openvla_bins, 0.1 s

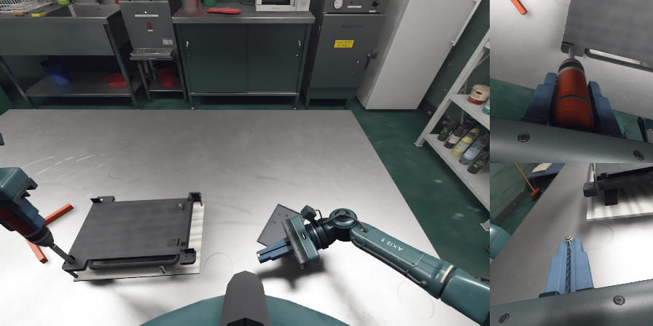R 43 223 563, -93 36 0, -26 -67 69, 2. L -407 110 433, 0 72 69, 100 -5 5, 34. Base. Head 0 44. Camera 1385, 0 -72 -69

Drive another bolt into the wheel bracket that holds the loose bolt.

128 128 128 128 128 128 10 129 128 127 128 128 128 56 128 128 128 128 128
